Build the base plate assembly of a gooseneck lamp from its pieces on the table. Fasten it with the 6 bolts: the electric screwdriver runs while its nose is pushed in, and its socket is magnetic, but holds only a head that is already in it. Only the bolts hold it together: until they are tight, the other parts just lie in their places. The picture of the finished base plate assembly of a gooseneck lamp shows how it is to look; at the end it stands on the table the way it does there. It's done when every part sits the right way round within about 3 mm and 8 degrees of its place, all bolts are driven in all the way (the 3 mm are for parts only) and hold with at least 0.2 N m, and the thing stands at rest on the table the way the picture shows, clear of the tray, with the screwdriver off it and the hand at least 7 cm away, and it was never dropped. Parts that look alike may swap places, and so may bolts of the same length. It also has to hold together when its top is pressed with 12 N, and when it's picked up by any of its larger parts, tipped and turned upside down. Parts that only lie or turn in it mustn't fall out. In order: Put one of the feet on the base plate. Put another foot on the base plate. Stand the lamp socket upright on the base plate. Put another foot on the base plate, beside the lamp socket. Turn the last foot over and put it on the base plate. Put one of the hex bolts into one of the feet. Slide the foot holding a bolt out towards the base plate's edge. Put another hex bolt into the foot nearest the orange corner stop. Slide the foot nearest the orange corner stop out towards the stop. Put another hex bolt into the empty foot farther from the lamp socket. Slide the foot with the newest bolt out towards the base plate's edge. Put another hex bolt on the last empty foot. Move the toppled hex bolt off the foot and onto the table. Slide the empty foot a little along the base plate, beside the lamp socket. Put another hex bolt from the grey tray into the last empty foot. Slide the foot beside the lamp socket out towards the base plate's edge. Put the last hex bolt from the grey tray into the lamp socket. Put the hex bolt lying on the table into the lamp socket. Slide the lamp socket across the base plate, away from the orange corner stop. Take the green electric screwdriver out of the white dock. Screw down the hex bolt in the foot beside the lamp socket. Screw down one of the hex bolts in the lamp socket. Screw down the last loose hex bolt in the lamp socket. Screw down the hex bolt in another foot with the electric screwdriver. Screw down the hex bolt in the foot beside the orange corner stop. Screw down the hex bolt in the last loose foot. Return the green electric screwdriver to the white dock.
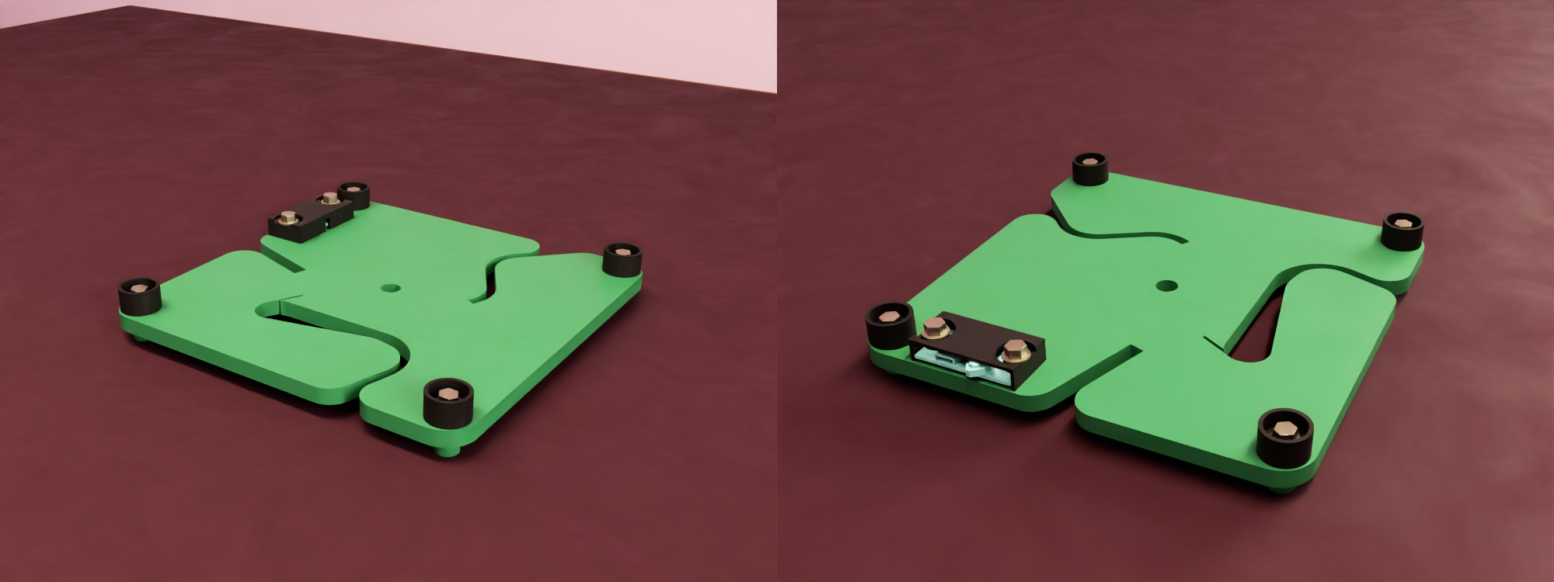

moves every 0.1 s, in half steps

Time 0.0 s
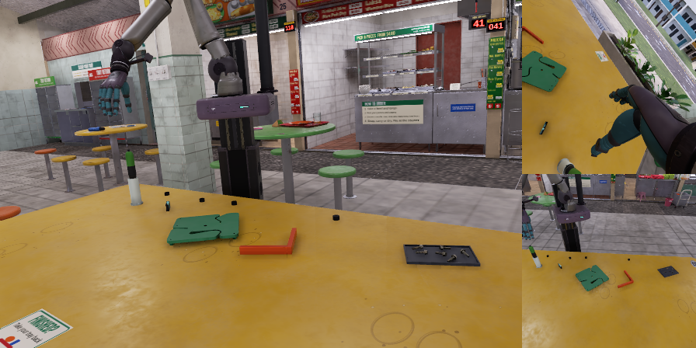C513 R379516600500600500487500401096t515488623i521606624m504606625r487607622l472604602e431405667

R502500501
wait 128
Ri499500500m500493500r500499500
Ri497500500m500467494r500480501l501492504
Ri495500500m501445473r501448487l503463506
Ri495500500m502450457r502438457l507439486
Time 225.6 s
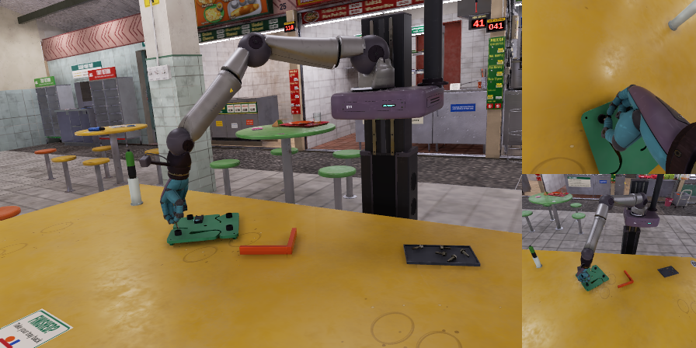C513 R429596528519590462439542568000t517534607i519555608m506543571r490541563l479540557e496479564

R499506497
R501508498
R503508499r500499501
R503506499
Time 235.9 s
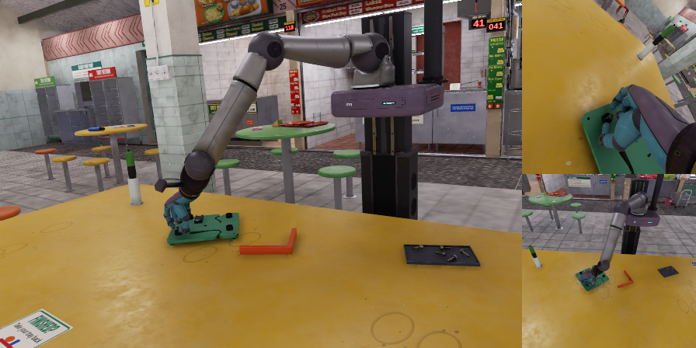C513 R430601527496600500433497574017t517524606i517569608m506543574r490540566l478540559e504483535

R502516504
R503514502
hold
hold
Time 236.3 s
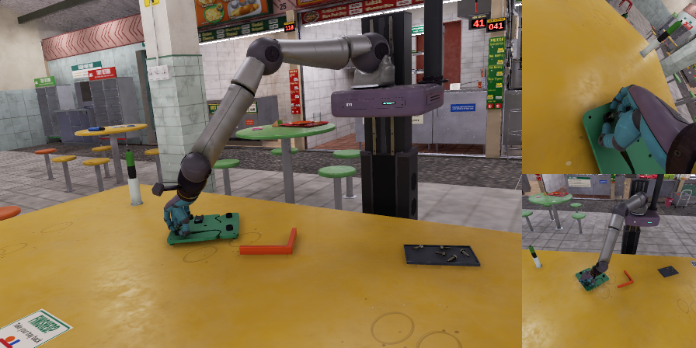C513 R430604527500600500433500574017t517524606i517569608m506543574r490540566l478540559e503486537

Rt500504500i500495500
Rt500505500
Ri501495500
Ri501495500
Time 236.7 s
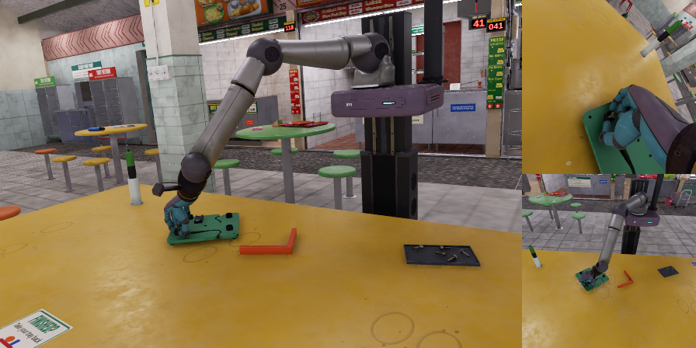C513 R430604527500600500433500574011t517528606i518565608m506543574r490540566l478540559e503486537

Rt500502500i500495500
Ri500495500
Rt500499500i500499500
Rt500500499i500499499m500500499r500500498l500500499
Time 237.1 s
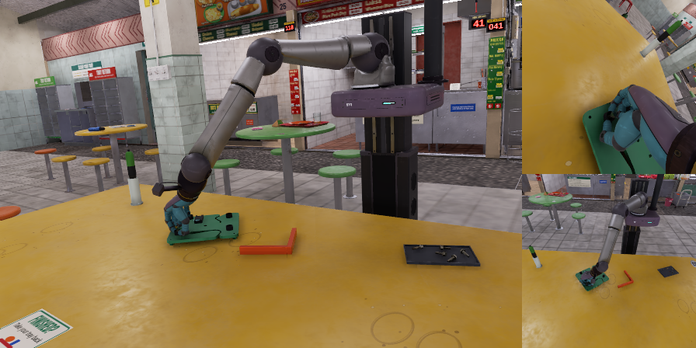C513 R430604527500600500433500574008t517529607i518561608m506543574r490540566l478540559e503486537

Rt501502499i501498499m500500498l500500498
Rm500500497r500500498
Rr500501498l501500498
Rt500501500
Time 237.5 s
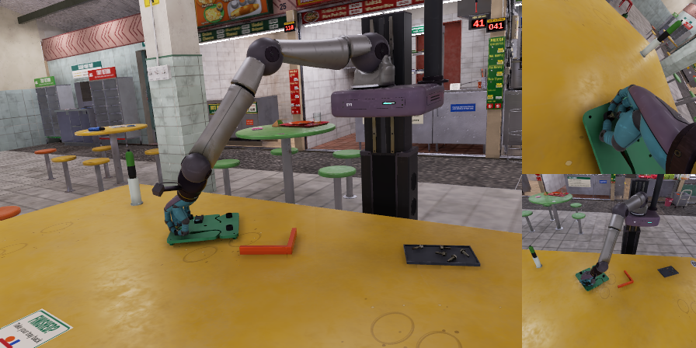C513 R430604527500600500433500574007t518530606i519561608m506543571r490540564l479540557e503486537

R500498500
R498498492m500501499
R495496482
R490496469i500497499
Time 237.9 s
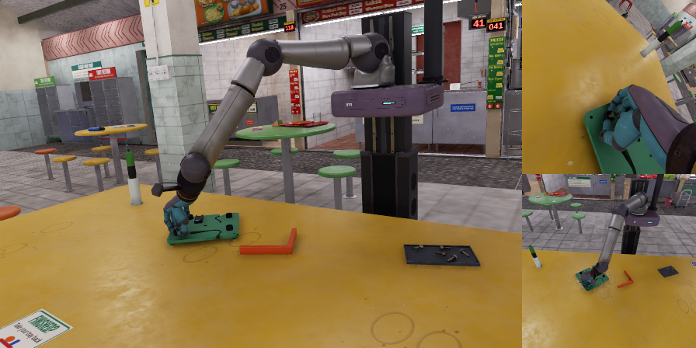C513 R430604526500600500433500574008t518530607i519561608m506544570r490541563l479540557e503486537

R485496461
R487496462
R490498469
R494498477
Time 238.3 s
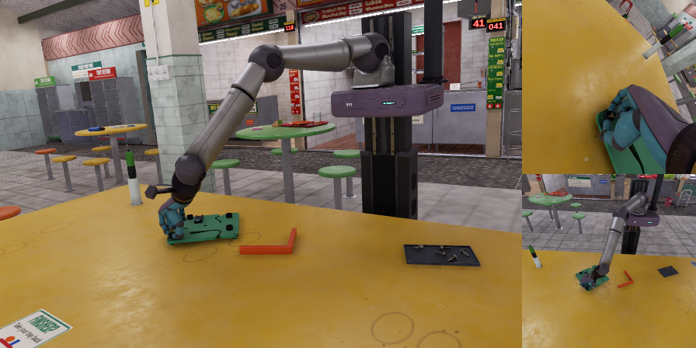C513 R428604520500600500433500574008t518530607i518561608m506544570r490541563l479540557e503491535

R495498482t499501499
hold
Ri500498499
R501498498t501500500i500499500
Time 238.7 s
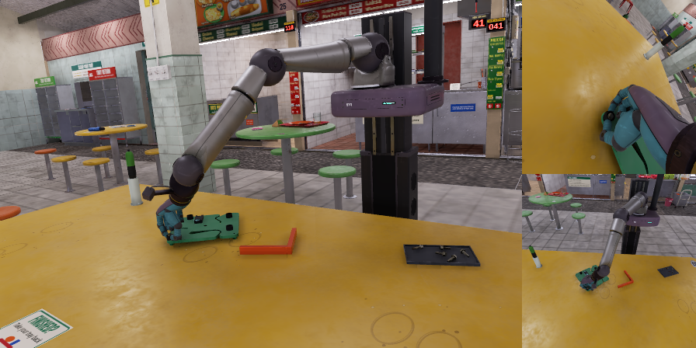C513 R427604518500600500433500574008t517530606i518561608m506544570r490541563l479540557e504493535

Rt501499500i500501500
Rt500497500i500503500
Rt500494501i500505499
Rt499493501i499508499m500500502r500500501l500500501
